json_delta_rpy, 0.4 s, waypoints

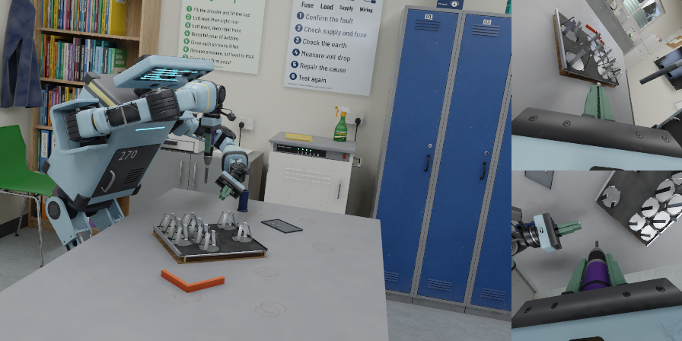R 380 93 296, 0 0 -100, 25 -97 0, 33. L 419 162 106, 24 -93 -29, -75 -36 55, 2. Base. Camera 1483 -1687 649, -44 88 -20, 88 47 11

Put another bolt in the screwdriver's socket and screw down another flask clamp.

{"right": {"position": {"x": -0.1, "y": 0.0, "z": 0.9}, "grip": 0.00}, "left": {"position": {"x": -37.2, "y": -27.7, "z": 12.4}, "rotation": {"roll": -5.2, "pitch": -28.8, "yaw": -3.8}, "grip": 0.00}}
